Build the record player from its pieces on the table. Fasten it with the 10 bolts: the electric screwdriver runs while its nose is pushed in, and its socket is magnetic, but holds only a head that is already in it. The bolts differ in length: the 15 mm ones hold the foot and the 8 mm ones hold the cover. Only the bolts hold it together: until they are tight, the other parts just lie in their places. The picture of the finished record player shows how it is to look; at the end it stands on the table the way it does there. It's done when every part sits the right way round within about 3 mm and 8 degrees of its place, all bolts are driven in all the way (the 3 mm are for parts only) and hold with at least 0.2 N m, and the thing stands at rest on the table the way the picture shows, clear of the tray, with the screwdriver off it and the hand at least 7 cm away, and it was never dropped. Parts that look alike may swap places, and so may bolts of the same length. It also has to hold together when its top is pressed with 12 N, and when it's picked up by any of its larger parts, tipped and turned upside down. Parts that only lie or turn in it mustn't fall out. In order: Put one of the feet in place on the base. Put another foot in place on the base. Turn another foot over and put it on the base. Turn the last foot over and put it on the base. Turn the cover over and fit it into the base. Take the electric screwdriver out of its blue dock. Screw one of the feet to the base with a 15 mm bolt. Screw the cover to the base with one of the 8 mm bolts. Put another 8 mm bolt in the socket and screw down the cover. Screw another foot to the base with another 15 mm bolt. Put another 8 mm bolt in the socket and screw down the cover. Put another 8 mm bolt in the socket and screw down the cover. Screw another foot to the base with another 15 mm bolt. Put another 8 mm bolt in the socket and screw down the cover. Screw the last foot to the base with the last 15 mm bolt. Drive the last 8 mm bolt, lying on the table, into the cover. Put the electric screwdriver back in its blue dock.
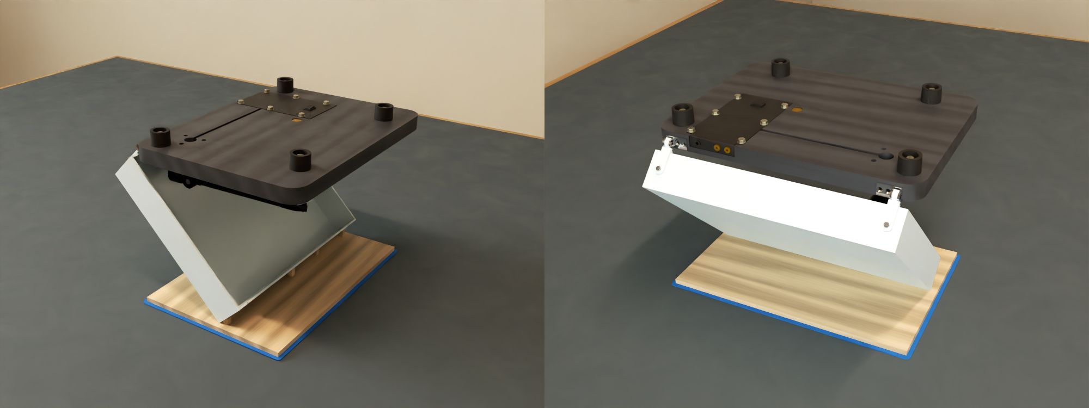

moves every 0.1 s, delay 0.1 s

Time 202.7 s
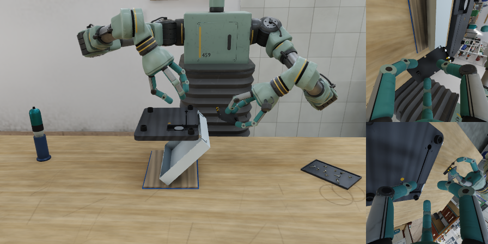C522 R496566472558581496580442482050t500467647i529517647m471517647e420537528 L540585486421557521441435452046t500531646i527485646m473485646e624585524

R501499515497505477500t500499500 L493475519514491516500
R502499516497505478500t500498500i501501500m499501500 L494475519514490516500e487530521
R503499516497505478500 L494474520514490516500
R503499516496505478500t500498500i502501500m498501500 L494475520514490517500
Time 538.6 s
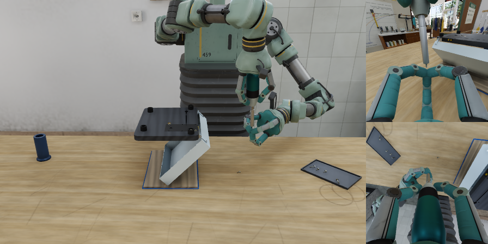C522 R550567466510597520410500543023t500481646i521511647m489509646e498513508 L551597467427506432438453562000t500507632i506497631m494497631e641601559

hold
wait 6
Rm528482476
hold
hold
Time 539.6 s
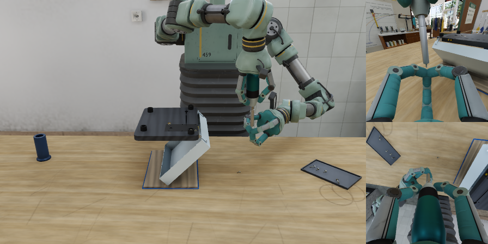C522 R550567466510597520410500543023t500481646i521511647m489509646e498513508 L551597467427506432438453562000t500507632i506497631m494497631e641601559

R496494502 L502499503
R493487501 L508502508
R483480499499503501500 L514504511503500501500
R469478496498506502500 L516504510508499502500
R458480494497509503500 L515503506514499503500t500497498i495502497m505503497
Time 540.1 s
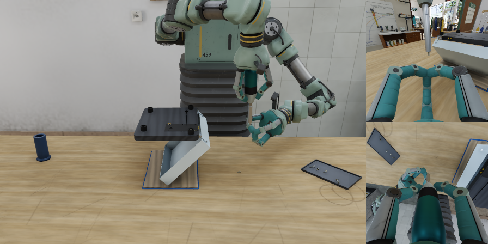C522 R546563465510598519411500546023t500481646i521511647m489509646e495510508 L555598470427507432438450561000t500507632i506497631m494497631e645600562

R455483493497509502500 L513502503519498504500t500496497i494503496m506503496
R457486494497509502500 L512502501521497505500m506504496
R460487494497508502500 L513502500522496505500
R461488494497508503500 L514502499522496505500t500497498i495502497m505503497
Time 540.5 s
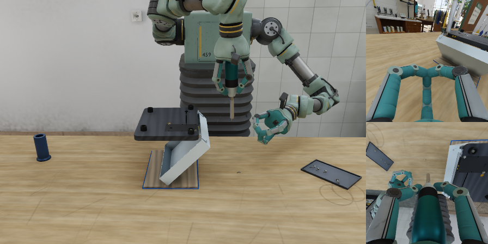C522 R529558461509599514417499556023t500481646i521511647m489509646e482505508 L560601470429521433440432542000t500507632i506497631m494497631e648598562

R461488494497508503500 L514501499521495505500t500496497i494503496m506503496
R460489494497508503500 L514501498521495505500
R459491494498508503500 L513502498521494505500m506504496
R459492493498508502500 L513501497522493505500m506503496
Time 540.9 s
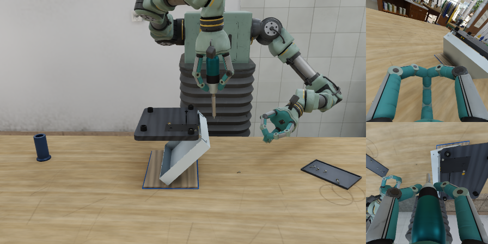C522 R516555458506599510423498564023t500481646i521511647m489509646e473502510 L565602469431533436443420520000t500507632i506497632m494497631e650595561

R461493493498508502500 L513502498522492504500t500498499i497501498m503502498
R462495494497508502500 L513501498521492504500t500501500i501499500m499499500
R462497495497507503500 L513502498521492504500t500502501i502498501m498499501
R464499495497507503500 L513501498520491504500t500502501i502498501m498499501
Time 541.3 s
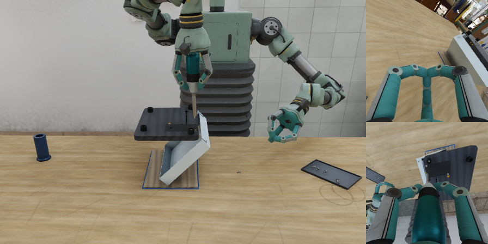C522 R503554455505600507429498571023t500481646i521511647m489509646e464501512 L570603468435546440447415493002t500509632i508496632m493496632e651593558

R469500496497507502500 L514502498520490503500
R475501497498506502500 L514501498520489503500t500501500
R479501499498505501500 L514502498520489503500
R483502499499504501500 L514502498520489503500t500501500i501500500m499499500
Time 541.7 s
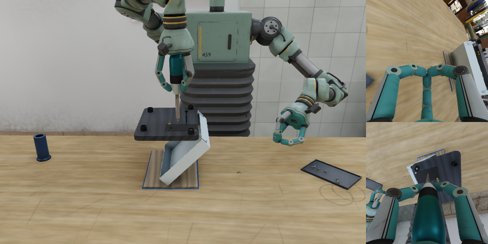C522 R495555453503600504434499575023t500481646i521511647m489509646e459501513 L574605467439556443452417470003t500510633i508495633m492495632e652590555

R486504499499503501500 L514502498519488502500
R489506499i467479477 L513502498519487502500
R492507500 L513502498518487502500
R494507501 L513502498518486502500t500501500i501499500m499500500
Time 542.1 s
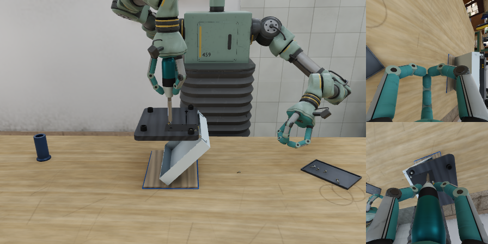C522 R491557452502600504436499577023t500481646i521511647m489509646e456503513 L579606466445566449461426445005t500510633i509495633m491495632e652587551

R496508502 L513502498518486501500
R497506502499501500500 L513502498518486501500
L513502498518485500500
L513502498517485500500m499499500
